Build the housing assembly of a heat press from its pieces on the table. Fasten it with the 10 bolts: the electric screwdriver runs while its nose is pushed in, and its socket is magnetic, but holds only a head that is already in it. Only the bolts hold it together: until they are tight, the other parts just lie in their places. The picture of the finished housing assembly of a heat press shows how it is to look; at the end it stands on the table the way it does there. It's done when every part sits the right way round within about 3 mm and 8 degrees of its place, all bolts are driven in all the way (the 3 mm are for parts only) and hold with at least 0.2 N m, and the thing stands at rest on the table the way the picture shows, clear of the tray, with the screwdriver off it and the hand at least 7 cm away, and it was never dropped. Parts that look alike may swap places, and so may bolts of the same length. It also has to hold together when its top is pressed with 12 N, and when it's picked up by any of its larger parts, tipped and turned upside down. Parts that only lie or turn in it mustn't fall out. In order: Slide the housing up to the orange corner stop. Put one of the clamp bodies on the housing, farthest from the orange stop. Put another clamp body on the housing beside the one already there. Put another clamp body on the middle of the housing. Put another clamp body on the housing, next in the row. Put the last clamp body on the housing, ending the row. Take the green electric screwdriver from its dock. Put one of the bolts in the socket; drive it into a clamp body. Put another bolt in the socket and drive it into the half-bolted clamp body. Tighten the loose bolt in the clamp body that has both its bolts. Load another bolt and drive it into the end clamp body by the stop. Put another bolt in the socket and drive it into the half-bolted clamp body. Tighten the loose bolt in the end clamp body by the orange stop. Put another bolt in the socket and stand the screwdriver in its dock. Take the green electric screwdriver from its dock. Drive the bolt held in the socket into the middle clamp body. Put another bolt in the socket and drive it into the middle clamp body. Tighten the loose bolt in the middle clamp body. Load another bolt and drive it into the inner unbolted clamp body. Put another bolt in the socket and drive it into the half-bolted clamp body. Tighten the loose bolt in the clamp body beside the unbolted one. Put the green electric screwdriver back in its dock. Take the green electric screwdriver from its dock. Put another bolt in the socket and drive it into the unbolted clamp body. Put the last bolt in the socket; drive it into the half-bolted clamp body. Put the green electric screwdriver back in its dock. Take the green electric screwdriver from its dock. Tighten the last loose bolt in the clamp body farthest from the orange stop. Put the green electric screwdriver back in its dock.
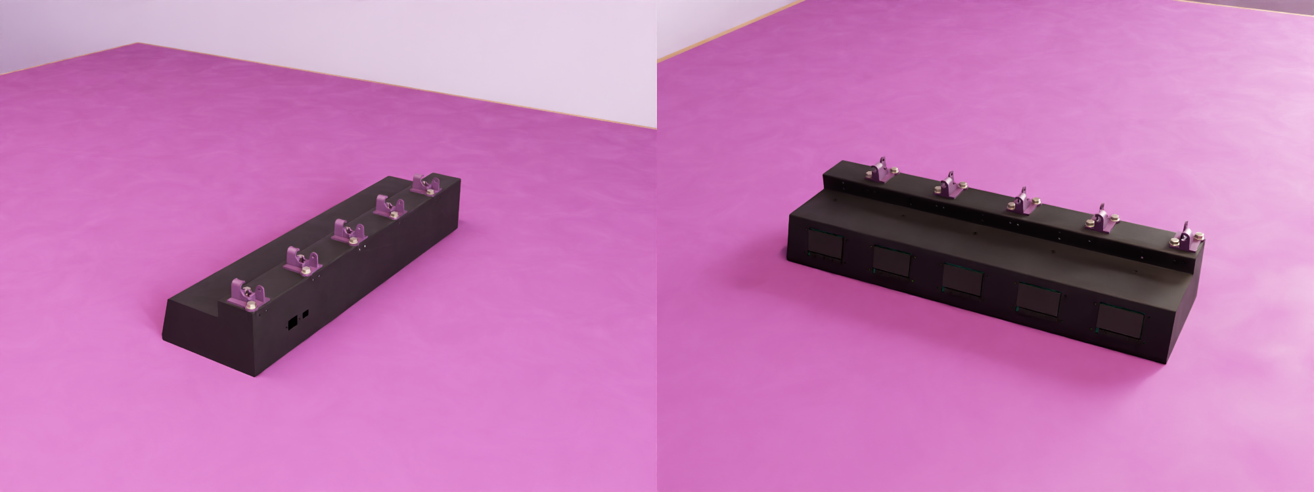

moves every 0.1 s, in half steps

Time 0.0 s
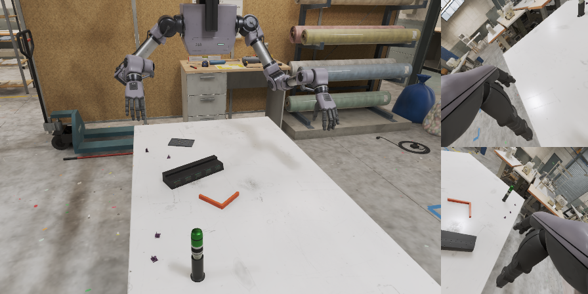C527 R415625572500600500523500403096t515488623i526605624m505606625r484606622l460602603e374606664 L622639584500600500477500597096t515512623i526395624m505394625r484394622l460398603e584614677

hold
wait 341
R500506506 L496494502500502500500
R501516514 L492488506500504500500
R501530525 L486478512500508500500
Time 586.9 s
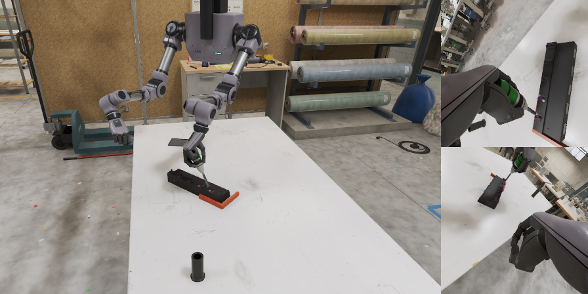C527 R387675589500600500561500421000t515541608i521550609m505544570r489541562l473538556e413627674 L481666533535592484592470525029t515475624i522431626m505432626r488457556l472460551e510616620

Li500517495m499517493
Li500517495m499517493
Li500517495m499517493
Li500517495m499517493
Lt503469489i500517495m499517493
Li500517495m499517493
Li500517495m499517493
Li500517495m499517493
Li500517495m499517493
Li500517495m499517493
Li500517495m499517493
Li500517495m499517493
Li500517495m499517493
Li500517495m499517493
Li500517495m499517493
Li500517495m499517493
Li500517495m499517493
Li500517495m499517493
Li500517495m499517493
Li500517495m499517493
Li500517495m499517493
Li500517495m499517493
Li500517495m499517493
Li500517495m499517493
Li500517495m499517493
Li500517495m499517493
Li500517495m499517493
Li500517495m499517493
Li500517495m499517493
Li500517495m499517493
Li500517495m499517493
Li500517495m499517493
Li500517495m499517493
Li500517495m499517493
Li500517495m499517493
Li500517495m499517493
Li500517495m499517493
Li500517495m499517493
Li500517495m499517493
Li500517495m499517493
Li500517495m499517493
Li500517495m499517493
Li500517495m499517493
Li500517495m499517493
Li500517495m499517493
Li500517495m499517493
Li500517495m499517493
Li500517495m499517493
Li500517495m499517493
Li500517495m499517493
Li500517495m499517493
Li500517495m499517493
Li500517495m499517493
Li500517495m499517493
Li500517495m499517493
Li500517495m499517493
Li500517495m499517493
Li500517495m499517493
Li500517495m499517493
Li500517495m499517493
Li500517495m499517493
Li500517495m499517493
Li500517495m499517493
Li500517495m499517493
Li500517495m499517493
Li500517495m499517493
Li500517495m499517493
Li500517495m499517493
Li500517495m499517493
Li500517495m499517493
Li500517495m499517493
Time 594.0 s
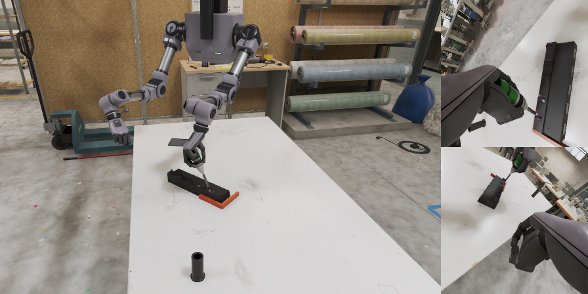C527 R387676589500600500561500421000t515541608i521550609m505544570r489541562l473538556e413627674 L481666534535592484592470525029t515475624i522431626m505432626r488457556l472460551e510616620

R502500507500498500500i500500499m500500501r500500501l500500501 L499492499i500517495m499517493
R504500520500492500500t500498500i500503500m500500503r500500502l500499502 L499482499i500517495m499517493
R509504541499484499500t500495500i500507500m500500504r500499503l500499503 L496470499501502501500i500517495m499517493
R515506564497478500500r500499503 L493458502502504504500i500517495m499517493
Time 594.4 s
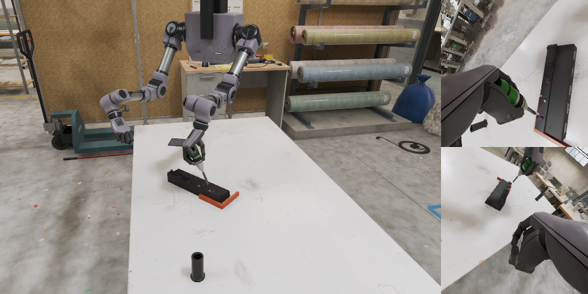C527 R388676595500600499567499426000t515538608i522554609m505544573r489540564l473537558e412629677 L480662533534593484593470524029t515475624i522431626m505432626r488457556l472460551e509616620

R520506583497472500500m500500502l500500502 L486452506503508508500i500517495m499517493
R526506591499468499500r500500501 L481454510506512514500i500517495m499517493
R528506595499466499500 L475454510509516517500i500517495m499517493
R525506598499464499500 L476456508510518519500i500517495m499517493
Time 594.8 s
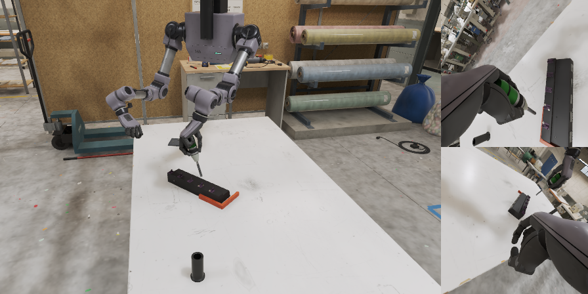C527 R393677615500600497583498444000t515536608i522556609m505544574r489540566l473537560e412635694 L475652535522596486597479513029t515475624i522431626m505432626r488457556l472460551e509614618

R524510599499464499500 L474456508511518521500i500517495m499517493
R522512595500464497500 L472456507511518521500i500517495m499517493
R522512595500464497500 L472456507511518521500i500517495m499517493
R522508601499464499500 L471458509511518521500i500517495m499517493
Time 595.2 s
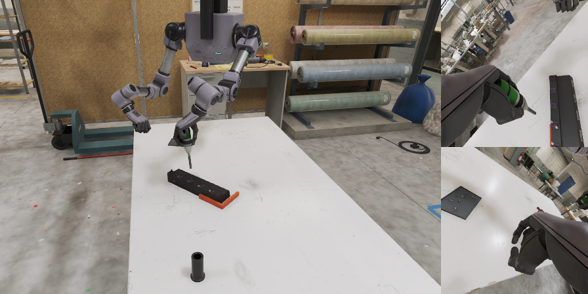C527 R398679636501600496595497468000t515536608i522556609m505544574r489540566l473538560e410636711 L469643538506599492600494499029t515475624i522431626m505432626r488457556l472460551e511611614

R521508602499466499500 L472460510511518521500i500517495m499517493
R519508598499466499500 L475458510508518521500i500517495m499517493
R519508592499466499500 L473458506508518521500i500517495m499517493
R522506595499466499500 L471458506511518521500i500517495m499517493
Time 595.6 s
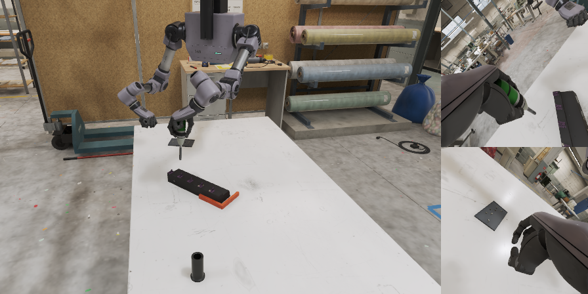C527 R403681657502600494600497493000t515536608i522556609m505544574r489540566l473538560e407634730 L462635540490599499598510485029t515475624i522431626m505432626r488457556l472460551e512607609

R522508598500464497500 L469458507511520521500i500517495m499517493
R522510592500464497500 L469462510510518519500i500517495m499517493
R523510594499466499500 L468462509510518519500i500517495m499517493
R525512595499466499500 L468460509511518521500i500517495m499517493
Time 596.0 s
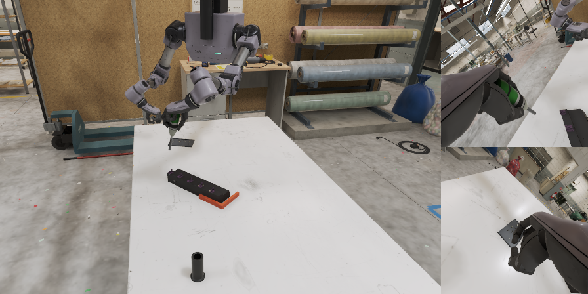C527 R408683678505600494598497519000t515536608i522556609m505544574r489540566l473538560e406627747 L455626542476597509593525472029t514476624i522431626m505432626r488457556l472460551e512600604

R525512595499466499500 L469460510511518521500i500517495m499517493
R525510595499466499500 L471460509508518521500i500517495m499517493
R522506592499466499500 L474464508508518521500i500517495m499517493
R519506584499470499500 L475468510508516518500i500517495m499517493
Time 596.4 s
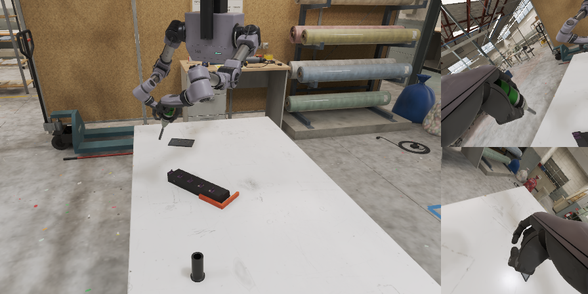C527 R413684699507600493590496544000t515536608i522556609m505544574r489540566l473538560e407619761 L448619545463591520583541463029t514476624i522432626m505432626r488457556l472460551e511591599

R513506566499478499500 L481474507506512514500i500517495m499517493
R509502546500484500500 L486482504505508510500i500517495m499517493
R503498524500490500500 L494490500503504506500i500517495m499517493
R502498507 Lt504470490i500516495m499516493
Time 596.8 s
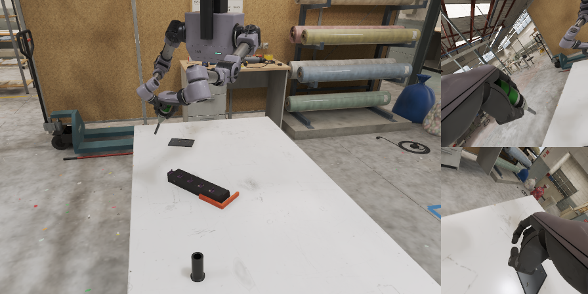C527 R415685707508599493585497553000t515536608i522556609m505544574r489540566l473538560e408614769 L445615546459588524578548460029t514476624i522432626m505432626r488457556l472460551e510584597

Li500516495m499516493
Li500516495m499516493
Lt503470490i500515495m499515494
Li500515495m499515494
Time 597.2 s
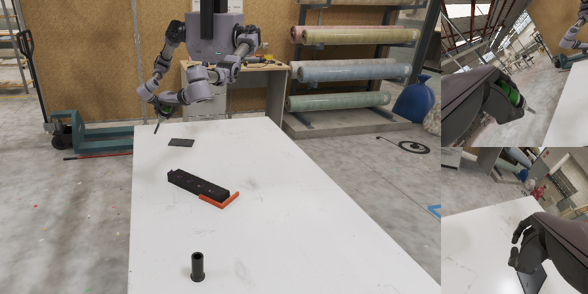C527 R415685707508599494585496553000t515536608i522556609m505544574r489540566l473538560e407614769 L445615546459588524578548460029t515476625i522432625m505433625r488457556l472460551e510584597

Li500515495m499515494
Lt504468489i500516496m499516494 B500500501
Lt504467488i500516495m499516493 B500503508
Li500516495m499516493 B499509522
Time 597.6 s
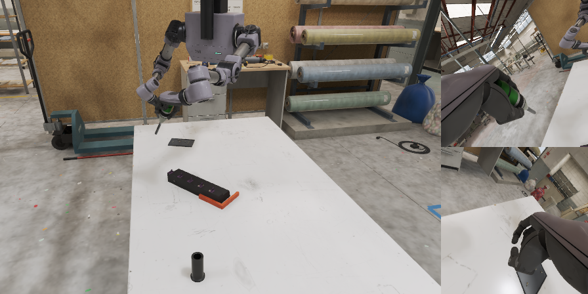C527 R415685706508599494584496554000t515536608i522556609m505544574r489540566l473538560e407614768 L448615545459588524579548461029t515476624i522432625m505433625r488457556l472460551e511584597

L503498497i500516495m499516494 B497516538
Lt504468489i500516495m499516494 B496521551
Li500516495m499516494 B495525562
Lt503469489i500515495m499515493 B495527568
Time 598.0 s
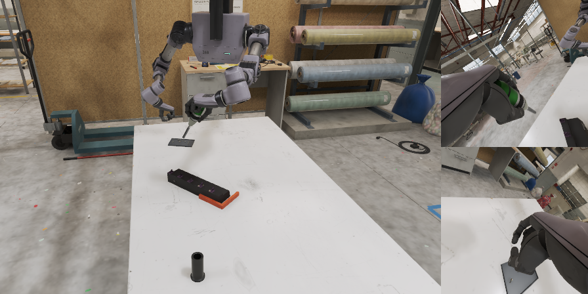C527 R425685691509599495574496567000t515536608i522556609m505544574r489540566l473538560e407614753 L484615538455588517584548474029t515476625i522432625m505433625r488457556l472460551e534584599

Lt503470490i500515496m499515494 B495529572
Li500515496m499514494 B495528569
Li500514496m499514495 B495526563
Li500514496m499514494 B496522555
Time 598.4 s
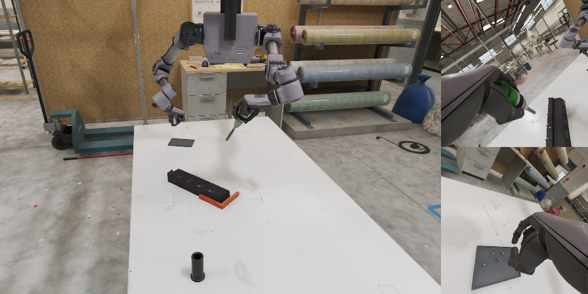C527 R441685675510599497559496580000t515536608i522556609m505544574r489540566l473538560e411614732 L529615537453588507588548492029t515476625i522432625m505433625r488457556l472460551e567584607

Lt503471490i500514495m499514494 B497517544
Li500514496m499514495 B498512530
Li500514496m499514495 B499505514
Lt504466488i500515496m499515494
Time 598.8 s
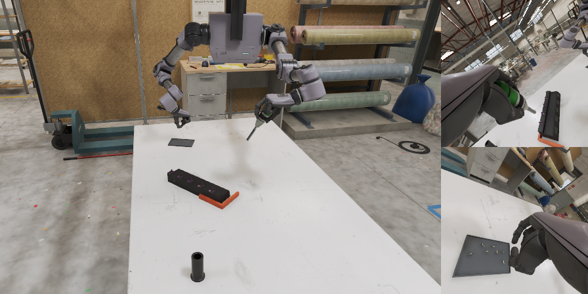C527 R448685671510599498553496585000t515536608i522556609m505544574r489540566l473538560e414614722 L546615539452588504588548499029t514477625i522432625m505433625r488457556l472460551e582584613

Li500516495m499516493
Lt504467488i500516495m499516493
Lt504469489i500515495m499515494
Li500515496m499514494
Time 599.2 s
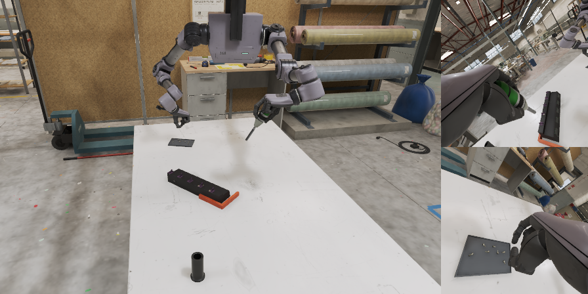C527 R447685671510599498553496585000t515536608i522556609m505544574r489540566l473538560e413614722 L545615539453588504588548499029t515477625i522433625m505433625r488457556l472460551e581584613

Li500514496m499514494
Li500514496m499514494
Li500515495m499514494
Li500515496m499514495
Li500515496m499514495
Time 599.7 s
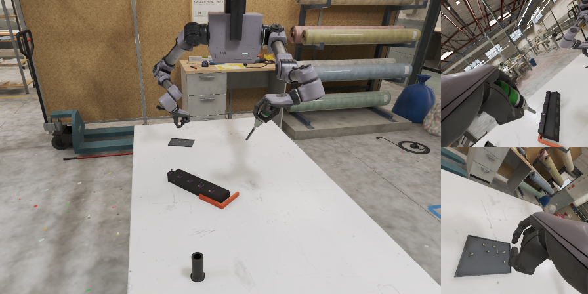C527 R447685671510599498553496585000t515536608i522556609m505544574r489540566l473538560e413614722 L545615539453588504588548499029t515477624i522432625m505433625r488457556l472460551e581584613

Li500514495m499514494
Lt503470490i500515496m499514494
Lt503471491i500514496m499514494
Lt503469490i500515496m499515494
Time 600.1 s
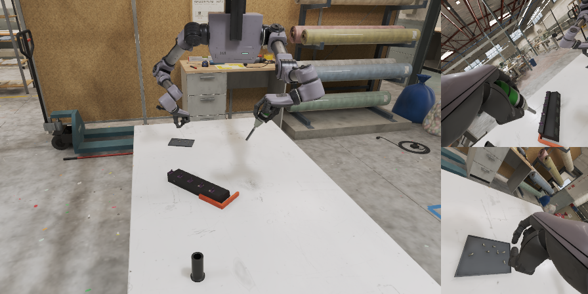C527 R447685671510599498553496585000t515536608i522556609m505544574r489540566l473538560e413614722 L545615539453588504588548499029t515476624i522432625m505433625r488457556l472460551e581584613

Li500515496m499514494
Lt503470490i500514496m499514494
Lt503471490i500514496m499514494
Li500514496m499513495
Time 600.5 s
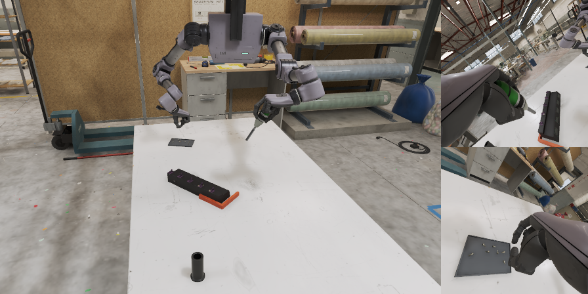C527 R447685671510599498553496585000t515536608i522556609m505544574r489540566l473538560e413614722 L545615539453588504588548499029t514477624i522432625m505433625r488457556l472460551e581584613

Lt503469490i500514496m499514495
Lt504467488i500516495m499515494
Li500516495m499516493
Li500515495m499515493
Li500515495m499515493
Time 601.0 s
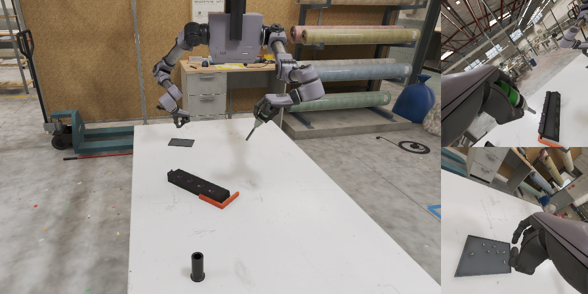C527 R447685671510599498553496585000t515536608i522556609m505544574r489540566l473538560e413614722 L545615539453588504588548499029t514477624i522433625m505433625r488457556l472460551e581584613

R500510500 Li500515495
R500524503 Lt504465487i500516495m499516493
R500540506 Lt505464486i500517495m499517493
R500554506500502500500 Li500517495m499517493
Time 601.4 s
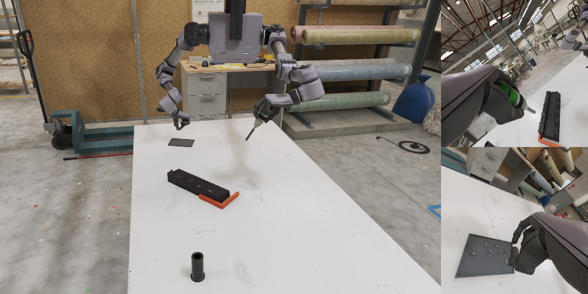C527 R447690671510599498553496585000t515536608i522556609m505544574r489540566l473538560e419617724 L545615539453588504588548499029t514477624i522433625m505433625r488457556l472460551e581584613

R499560504 Lt505465487i500516495m499516493
R497560503 Lt504467488i500516495m499516494
R497546503 Li500515495m499515494
R496530502 Lt503469489i500515495m499514494
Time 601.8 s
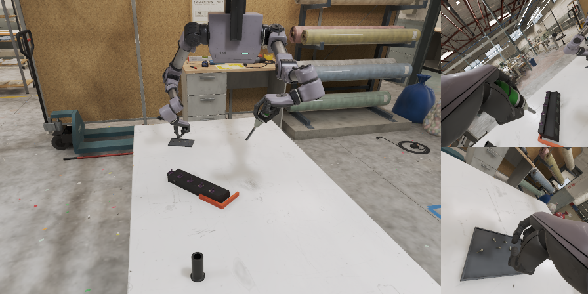C527 R447702672511599498554496584000t515536608i522556609m505544574r489540566l473538560e428624723 L545615539453588504588547499029t515476624i522432625m505433625r488457556l472460551e581584613

R497514500 Lt503470490i500514496m499514495
Li500514496m499514494
Li500514496m499514495
Li500514496m499514495
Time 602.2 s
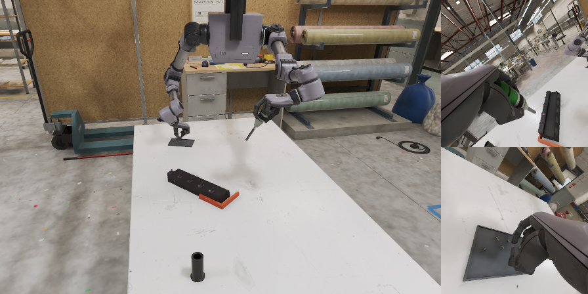C527 R446704672510599498554496584000t515536608i522556609m505544574r489540566l473538560e429624723 L545615539453588504588548499029t515476624i522432625m505433625r488457556l472460551e581584613

Li500514496m499514495
Li500514496m499514494
Lt503471490i500514496m499514494
Li500514496m499514494
Li500514496m499514494
Lt504469489i500514496m499514494
Lt504468489i500515496m499515494
Li500515496m499515494
Li500515496m499515494
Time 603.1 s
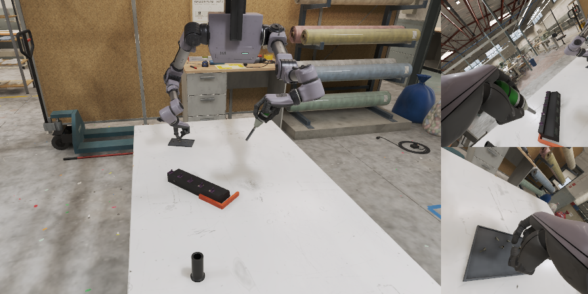C527 R446704672510599498554496584000t515536608i522556609m505544574r489540566l473538560e429624723 L545615539453588504588548499029t515476624i522432625m505433625r488457556l472460551e581584613

Lt503469489i500515495m499514494
Lt503470490i500514496m499514495
Li500514496m499514495
R497502500 Li500514496m499514495
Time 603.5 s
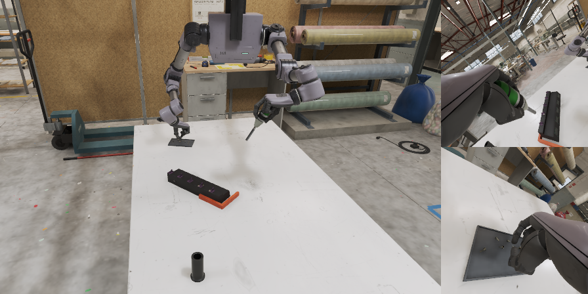C527 R446704672510599498554496584000t515536608i522556609m505544574r489540566l473538560e429624723 L545615539453588504588548499029t515476624i522432625m505433625r488457556l472460551e581584613

R493506502 Li500514496m499514494
R488512505 Lt503471490i500514496m499514494
R483520509 Li500513496m499514494
R485524508 Li500513496m499513495
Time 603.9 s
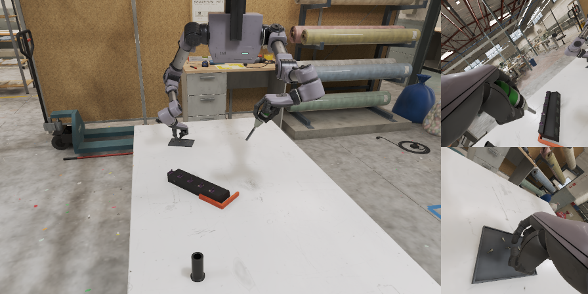C527 R444707674511599498554496584000t515536608i522556609m505544574r489540566l473538560e428624723 L545615539453588504588548499029t515477624i522432625m505433625r488457556l472460551e581584613

R490520505 Lt504468489i500515496m499515494
R497514500 Lt504466488i500516496m499516494
R499510499499502501500 Li500516496m499516494
R500506497 Lt504468489i500515495m499515494
